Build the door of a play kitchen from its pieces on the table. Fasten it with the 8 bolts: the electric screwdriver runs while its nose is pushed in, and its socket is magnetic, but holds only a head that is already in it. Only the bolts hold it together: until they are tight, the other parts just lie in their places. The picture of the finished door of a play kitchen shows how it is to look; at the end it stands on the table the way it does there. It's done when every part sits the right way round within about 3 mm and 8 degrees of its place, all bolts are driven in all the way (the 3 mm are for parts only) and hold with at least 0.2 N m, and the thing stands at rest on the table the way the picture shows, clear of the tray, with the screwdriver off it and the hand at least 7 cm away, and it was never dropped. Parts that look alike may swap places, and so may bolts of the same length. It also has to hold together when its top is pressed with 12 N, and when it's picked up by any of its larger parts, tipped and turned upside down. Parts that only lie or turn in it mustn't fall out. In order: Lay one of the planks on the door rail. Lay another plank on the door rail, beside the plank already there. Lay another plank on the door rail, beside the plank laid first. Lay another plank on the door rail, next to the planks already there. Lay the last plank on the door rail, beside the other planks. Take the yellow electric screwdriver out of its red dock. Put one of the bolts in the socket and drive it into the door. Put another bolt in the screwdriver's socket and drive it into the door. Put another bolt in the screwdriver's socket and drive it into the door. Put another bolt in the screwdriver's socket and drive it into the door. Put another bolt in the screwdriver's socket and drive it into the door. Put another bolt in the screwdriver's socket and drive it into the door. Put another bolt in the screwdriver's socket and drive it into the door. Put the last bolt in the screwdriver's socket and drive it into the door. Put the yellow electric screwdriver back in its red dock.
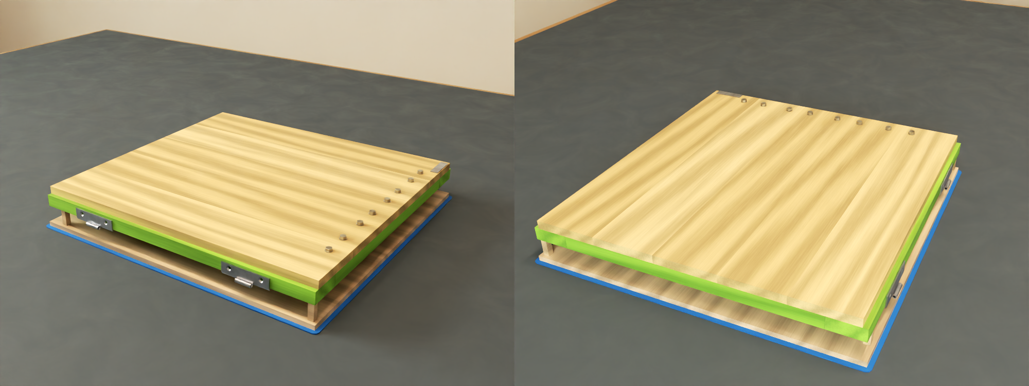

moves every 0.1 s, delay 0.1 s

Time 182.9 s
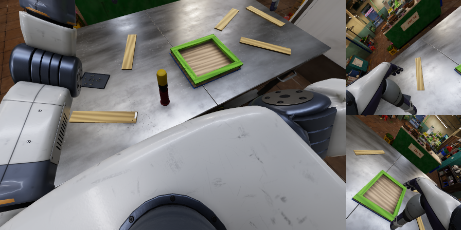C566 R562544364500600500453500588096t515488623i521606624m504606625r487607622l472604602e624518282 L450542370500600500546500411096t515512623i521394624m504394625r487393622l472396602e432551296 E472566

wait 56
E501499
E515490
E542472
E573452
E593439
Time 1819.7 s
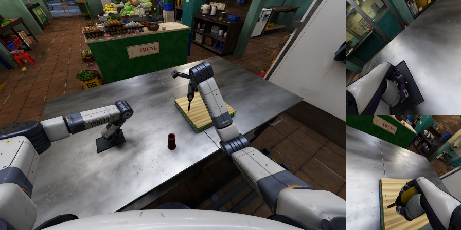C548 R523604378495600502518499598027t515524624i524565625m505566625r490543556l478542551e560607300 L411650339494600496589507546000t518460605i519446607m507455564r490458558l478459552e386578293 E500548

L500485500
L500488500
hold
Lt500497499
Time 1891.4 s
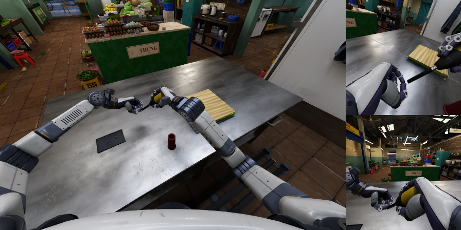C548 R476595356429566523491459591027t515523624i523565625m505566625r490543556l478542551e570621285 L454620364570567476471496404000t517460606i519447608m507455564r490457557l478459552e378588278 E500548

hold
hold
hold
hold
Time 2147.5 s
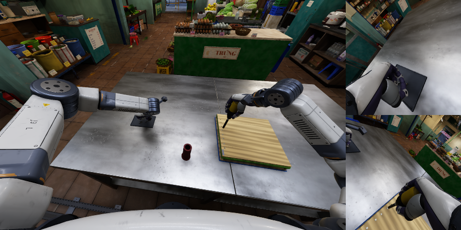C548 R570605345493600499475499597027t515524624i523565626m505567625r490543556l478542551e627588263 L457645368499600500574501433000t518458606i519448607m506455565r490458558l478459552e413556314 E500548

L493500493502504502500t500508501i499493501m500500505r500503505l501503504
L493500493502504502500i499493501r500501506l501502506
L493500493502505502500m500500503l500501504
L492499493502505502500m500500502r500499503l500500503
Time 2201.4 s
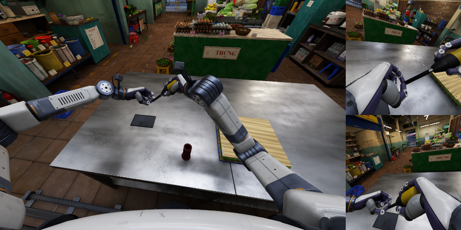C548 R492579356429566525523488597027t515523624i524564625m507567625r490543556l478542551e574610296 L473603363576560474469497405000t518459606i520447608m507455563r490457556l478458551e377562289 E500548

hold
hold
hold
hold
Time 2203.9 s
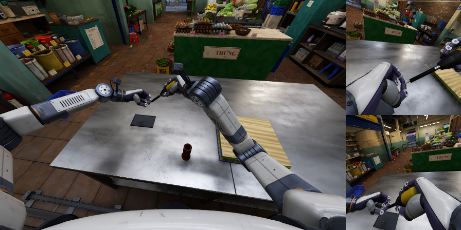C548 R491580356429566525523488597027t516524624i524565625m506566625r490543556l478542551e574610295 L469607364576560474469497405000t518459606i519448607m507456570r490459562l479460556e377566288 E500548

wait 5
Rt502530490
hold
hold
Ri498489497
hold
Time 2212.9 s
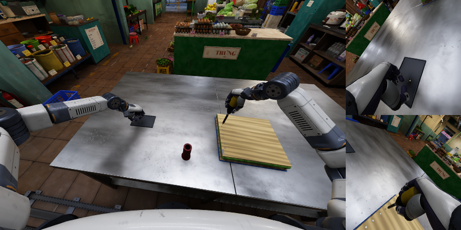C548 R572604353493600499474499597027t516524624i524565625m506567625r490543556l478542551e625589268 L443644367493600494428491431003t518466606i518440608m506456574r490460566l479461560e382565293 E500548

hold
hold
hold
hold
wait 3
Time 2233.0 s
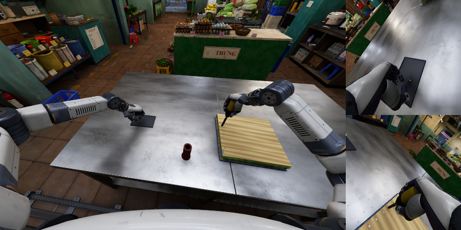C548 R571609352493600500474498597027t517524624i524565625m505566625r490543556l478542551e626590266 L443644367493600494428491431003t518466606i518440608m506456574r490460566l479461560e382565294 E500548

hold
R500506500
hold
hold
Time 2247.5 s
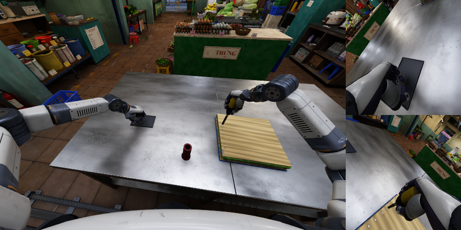C548 R571604352493600499474499597027t516524624i524565625m506567625r490543556l478542551e625589267 L444646366493600494429491431003t518466606i518440608m506456574r490460566l479461560e382565293 E500548

L501504499
L500504500
L500504500
hold
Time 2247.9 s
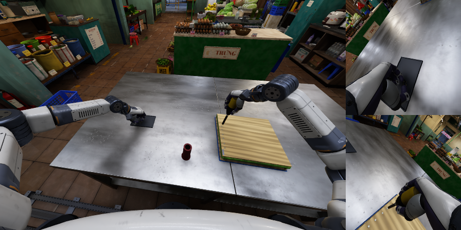C548 R571604352493600499474499597027t516524624i524565625m505567625r490543556l478542551e625589267 L445648365493600494428491431003t518466606i518440608m506456574r490460566l479461560e383566294 E500548

Rt502529490
hold
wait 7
L500501500
Rt501529490 L500502500500501500500
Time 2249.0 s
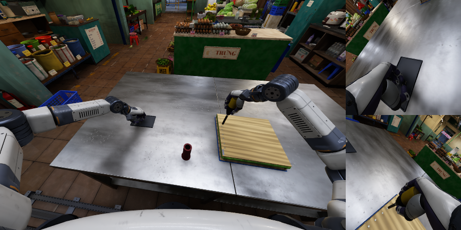C548 R571604352493600499474499597027t516524624i524565625m505567625r490543556l478542551e625589267 L445649366493600494429491431003t518466606i518440608m506456574r490460566l479461560e383567294 E500548

L500502500
hold
L500501500
L500502500
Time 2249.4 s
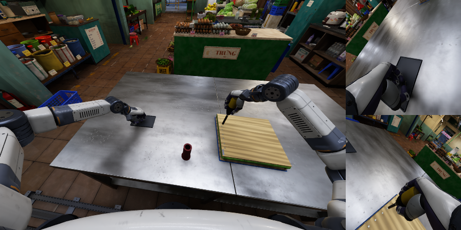C548 R571604352493600499474499597027t515524624i524565625m505567625r490543556l478542551e625589267 L445649366493600494428491431003t518466606i518440608m506456574r490460566l479461560e383567294 E500548

L500502500
L500500500
hold
Rt503529490
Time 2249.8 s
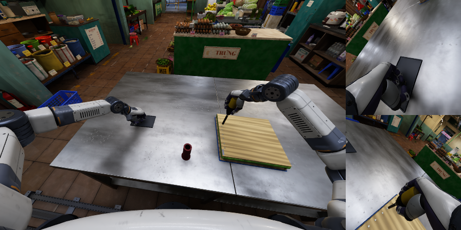C548 R571604352493600499474499597027t515524624i524565625m505567625r490543556l478542551e625589267 L445649366493600494428491431003t518466606i518440608m506456574r490460566l479461560e383567294 E500548

hold
hold
hold
hold
Li499500500
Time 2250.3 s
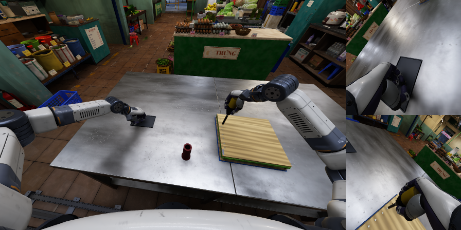C548 R571604352493600499474499597027t515524624i524565625m505567625r490543556l478542551e625589267 L445649366493600494428491431003t518466606i518440608m506456574r490460566l479461560e383567294 E500548

hold
Li499500501
hold
Li499499501
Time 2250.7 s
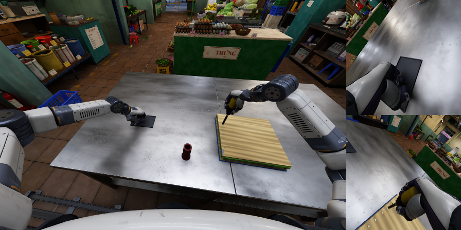C548 R571604352493600499474499597027t515524624i524565625m505567625r490543556l478542551e625589267 L445649366493600494428491431003t518466606i518440608m506456574r490460566l479461560e383567294 E500548

hold
hold
L498501501
L497501502
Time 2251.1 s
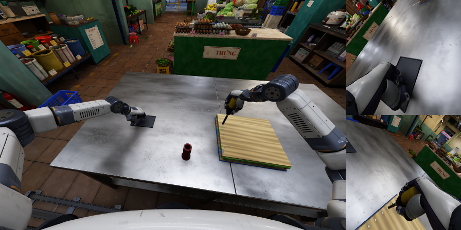C548 R571604352493600499474499597027t515524624i524565625m505567625r490543556l478542551e625589267 L445649366493600494428491431004t518466606i518440608m506456574r490460566l479461560e383567294 E500548

L497501502i499500500
L497501502
L498501503
L498500503
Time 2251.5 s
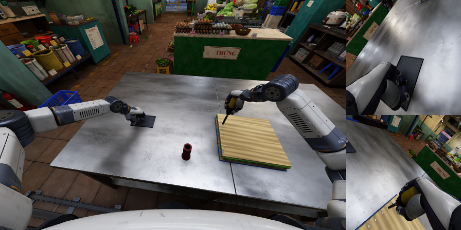C548 R571604352493600499474499597027t515524624i524565625m505567625r490543556l478542551e625589267 L443649367493600494428491431004t518467606i518440608m506456574r490460566l479461560e383567294 E500548

L498500502
L497500502
L497500502
L497500502i500500499
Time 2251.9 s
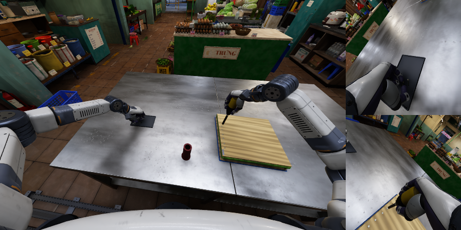C548 R571604352493600499474499597027t515524624i524565625m505567625r490543556l478542551e625589267 L442649368493600494428491431004t518467606i518440608m506456574r490460566l479461560e383568294 E500548

L497500502
L497500502
L498500502
L498500503
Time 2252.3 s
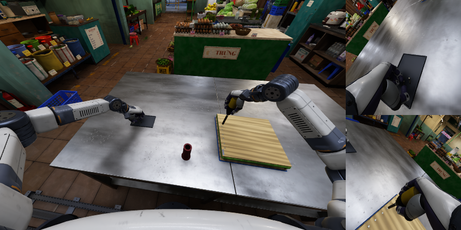C548 R571604352493600499474499597027t515524624i524565625m505567625r490543556l478542551e625589267 L441650369493600494428491431004t518467606i518440607m506456574r490460566l479461560e383568294 E500548

hold
L498499502
L498498502
L499497502
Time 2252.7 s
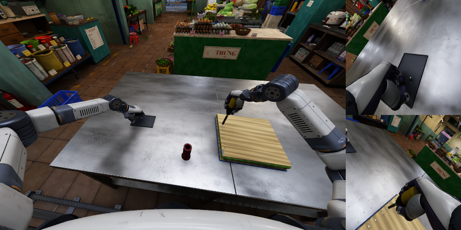C548 R571604352493600499474499597027t515524624i524565625m505567625r490543556l478542551e625589267 L441649370493600494428491431004t518467606i518440607m506456574r490460566l479461560e384568294 E500548

L500493501
L499490500500499500500
L498489500501494499500
L497490500503489499500
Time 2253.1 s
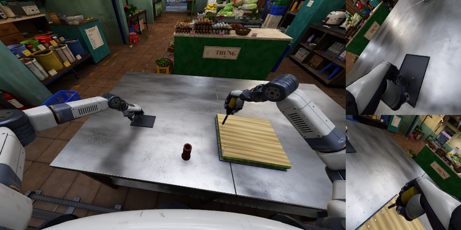C548 R571604352493600499474499597027t515524624i524565625m505567625r490543556l478542551e625589267 L440646370494600494430492429004t518467606i518440607m506456574r490460566l479461560e383567294 E500548

L497494500503485499500
L497498500503483498500
L497500500504482498500
L496500501504481498500e495499495
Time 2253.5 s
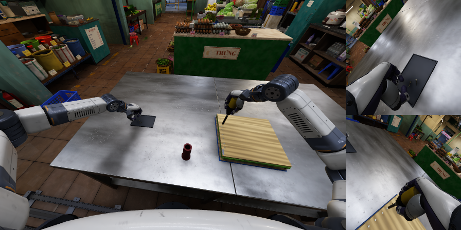C548 R571604352493600499474499597027t515524624i524565625m505567625r490543556l478542551e625589267 L439644371497600498446496416004t518467606i518440607m506456574r490460566l479461560e381565292 E500548

L497500500504481498500
L497500500504481498500
L497500501504481498500
L497500501503482498500
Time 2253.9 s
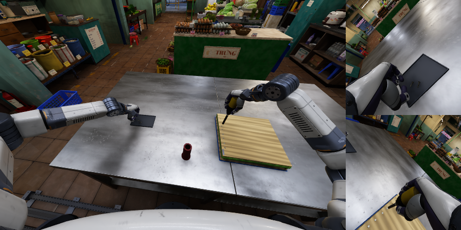C548 R571604352493600499474499597027t515524624i524565625m505567625r490543556l478542551e625589268 L438644371499600503470503404004t518467606i518440607m506456574r490460566l479461560e379566290 E500548

L498500500503485498500
L498500500503488499500
hold
L500500500500498500500
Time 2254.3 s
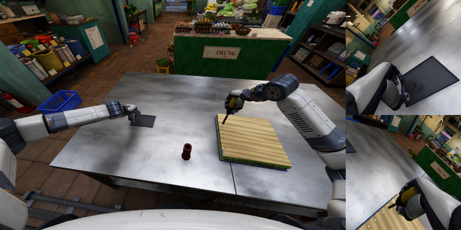C548 R571604352493600499474499597027t515524624i524565625m505567625r490543556l478542551e625589268 L437644372500600507490507401004t518467606i518440607m506456574r490460566l479461560e378570288 E500548

hold
hold
L499500500
hold
Rt503529491
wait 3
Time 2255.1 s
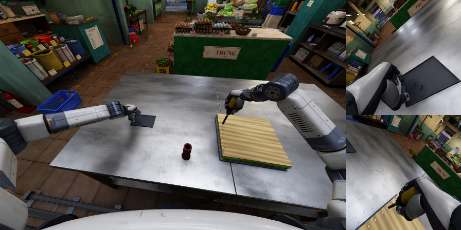C548 R571604352493600499474499597027t515524624i524565625m505567625r490543556l478542551e625589268 L437644372500600507491507401004t518467606i518440607m506456574r490460566l479461560e379570288 E500548

hold
Rt502529490
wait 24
Ri498487496
hold
hold
hold
hold
hold
hold
hold
hold
hold
hold
hold
hold
hold
hold
hold
hold
hold
hold
hold
hold
Rm501487495
hold
hold
hold
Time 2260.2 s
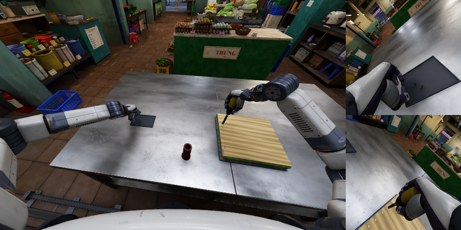C548 R571604352493600499474499597027t515524624i524565625m507567625r490543556l478542551e625589268 L437644372500600507491507401004t518467606i518440607m506456574r490460566l479461560e379570288 E500548

hold
Rt503529490
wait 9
Rm499487495
hold
hold
hold
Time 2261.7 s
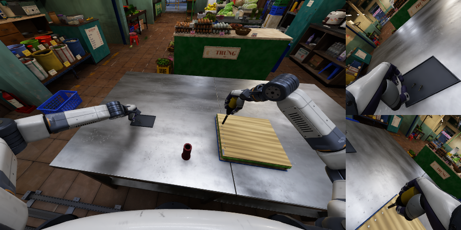C548 R571604352493600499474499597027t515524624i524565625m506567625r490543556l478542551e625589268 L437644372500600507491507401004t518467606i518440607m506456574r490460566l479461560e379570288 E500548

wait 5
Rt504529490
hold
hold
hold
Rt502529490
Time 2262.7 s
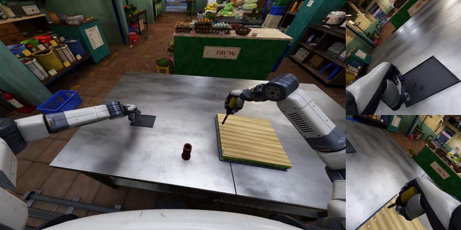C548 R571604352493600499474499597027t516524624i524565625m506567625r490543556l478542551e625589268 L437644372500600507491507401004t518467606i518440607m506456574r490460566l479461560e379570288 E500548

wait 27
Rt502529490
hold
hold
hold
hold
hold
hold
hold
hold
hold
hold
hold
hold
hold
hold
L501501499500499500500
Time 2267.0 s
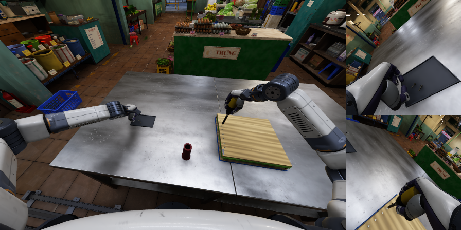C548 R571604352493600499474499597027t516524624i524565625m506567625r490543556l478542551e625589268 L437644372500600507491507401004t518467606i518440607m506456574r490460566l479461560e379570288 E500548

L503503498500496500500
L506505497499494500500
L506506496499494500500
L506507496499494501500
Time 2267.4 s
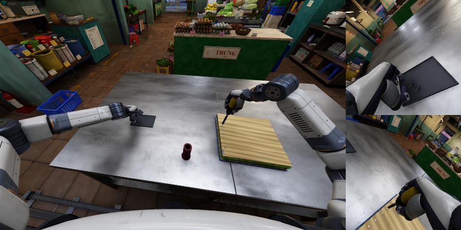C548 R571604352493600499474499597027t516524624i524565625m506567625r490543556l478542551e625589268 L439646371500600506498506400004t518467606i518440607m506456574r490460566l479461560e380572289 E500548

L504507497499495501500
L503506498499497500500e504500504
L501505499
L501504499
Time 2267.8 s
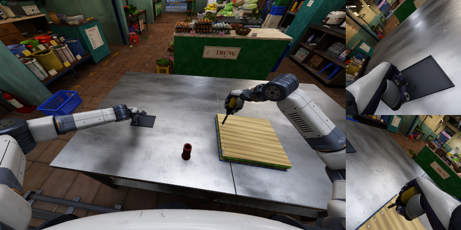C548 R571604352493600499474499597027t516524624i524565625m506567625r490543556l478542551e625589267 L440649370499600505503505400004t518467606i518440607m506456574r490460566l479461560e382573291 E500548

hold
hold
Rt502529490
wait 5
L500500500
L500502500
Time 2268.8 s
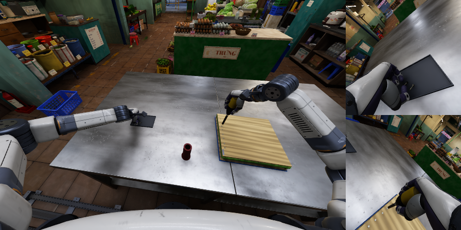C548 R571604352493600499474499597027t516524624i524565625m506567625r490543556l478542551e625589267 L440649370499600505502505400004t518467606i518440607m506456574r490460566l479461560e382573291 E500548

L500503500
L500503500
L501503500
L501503500
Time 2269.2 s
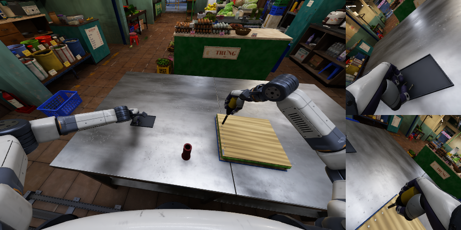C548 R571604352493600499474499597027t516524624i524565625m506567625r490543556l478542551e625589267 L441651370499600505502505400004t518467606i518440607m506456574r490460566l479461560e382574291 E500548

L501503500
L500503500
L500500500
L499500499i500500501
hold
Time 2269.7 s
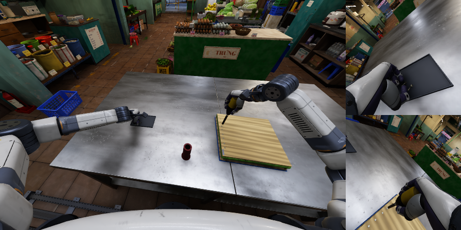C548 R571604352493600499474499597027t516524624i524565625m506567625r490543556l478542551e625589268 L441651370499600504502504400003t517466606i518440607m506456574r490460566l479461560e383574291 E500548

hold
hold
Lt500500501
L500500500
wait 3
L500501499
L500502499
L500503500t500499499i500502499
L499504500t500497498i500504498m500500498r500500498l500499498
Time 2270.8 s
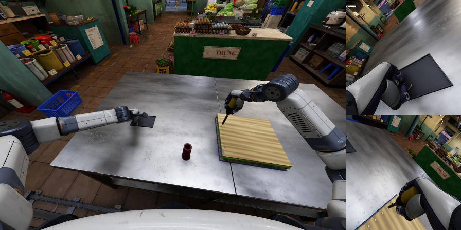C548 R571604352493600499474499597027t516524624i524565625m506567625r490543556l478542551e625589268 L441651370499600505502505400003t518466607i518440608m506456574r490460566l479461560e383574291 E500548

Li501504498m500500497r500500497l501500497
Lm500500497r500500497l501500497
Lt500499500i500502500m500500497r500500497l501500497
L500502499m500500497r500500497
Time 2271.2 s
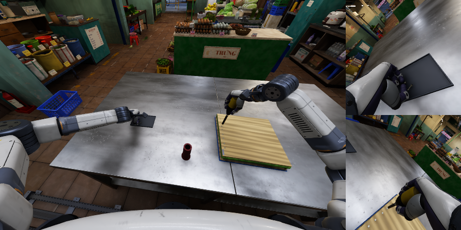C548 R571604352493600499474499597027t516524624i524565625m506567625r490543556l478542551e625589267 L441652370499600505502505400000t518463604i519443606m506457572r490460563l479461557e383575291 E500548

Lt500499500m500500497r500500497l500500498
Lt500499500i500501500m500500497r500499497l500499498
Lt500498500i500502500m500500497
Lm500500497l500499499
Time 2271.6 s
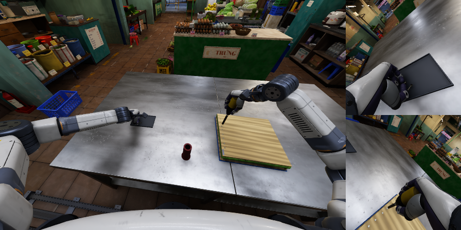C548 R571604352493600499474499597027t516524624i524565625m506567625r490543556l478542551e625589267 L441652370499600505502505400000t518461604i519445606m507456567r490459559l479460553e383575291 E500548

Lm500499498r500499499l500499499
Lt500499500i500501500
Lr500499499
hold
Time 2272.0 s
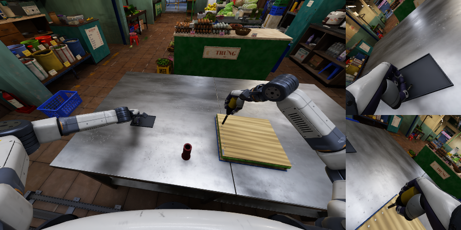C548 R571604352493600499474499597027t516524624i524565625m506567625r490543556l478542551e625589268 L441652370499600505502505400000t518461604i519446606m507456565r490458558l479459552e383575291 E500548

hold
L500501499
L500499499
L500497499t500499500i500502500
L499495500t500498500
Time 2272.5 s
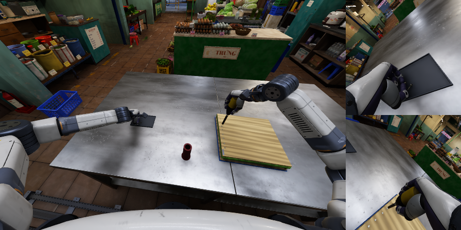C548 R571604352493600499474499597027t516524624i524565625m506567625r490543556l478542551e625589267 L441651369499600505502505400000t518460605i519446606m507456565r490458558l479459552e382574291 E500548

L499494500
L500492500i500502499
L501488500t500498499
L501485500
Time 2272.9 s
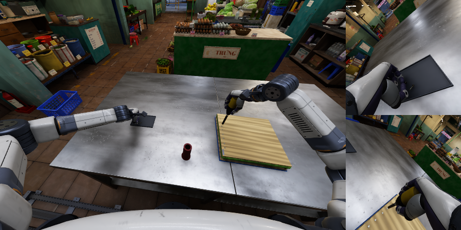C548 R571604352493600499474499597027t516524624i524565625m506567625r490543556l478542551e625589267 L441648370499600505502505400000t518460605i519446607m507456565r490458558l479459552e382573291 E500548

L500489500
hold
hold
hold
L500500500
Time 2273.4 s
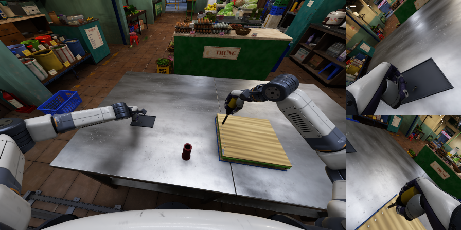C548 R571604352493600499474499597027t516524624i524565625m506567625r490543556l478542551e625589267 L441645370499600505502505400000t518460605i519446607m507456565r490458558l479459552e381572291 E500548

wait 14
Rm500488496
hold
hold
Rm500487495
hold
hold
hold
hold
Li500503499
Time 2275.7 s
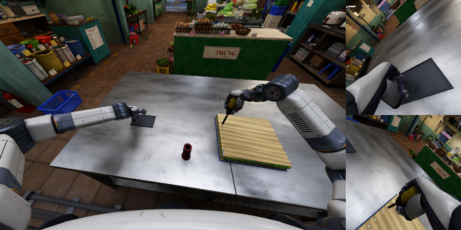C548 R571604352493600499474499597027t515524624i524565625m507567625r490543556l478542551e625589267 L441645370499600505502505400000t518460605i519446607m507456565r490458558l479459552e381572291 E500548

hold
hold
hold
Lt500497499
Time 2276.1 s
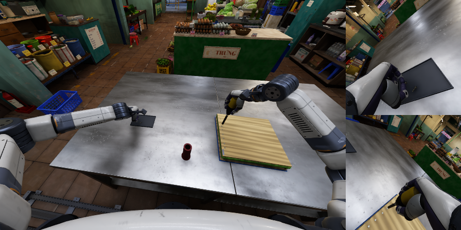C548 R571604352493600499474499597027t515524624i524565625m507567625r490543556l478542551e625589267 L441645370499600505502505400000t518460605i519447607m507456565r490458558l479459552e381572291 E500548

Rt503529490
Li501503498
hold
hold
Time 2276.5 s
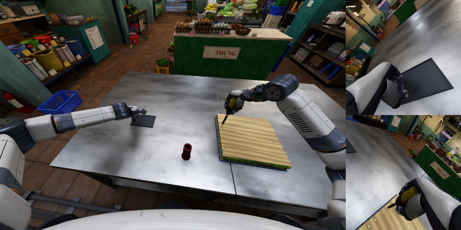C548 R571604352493600499474499597027t515524624i524565625m507567625r490543556l478542551e625589267 L441645370499600505502505400000t518460605i519447607m507456565r490458558l479459552e381572291 E500548

hold
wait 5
Rm499487495
Lt501497499
hold
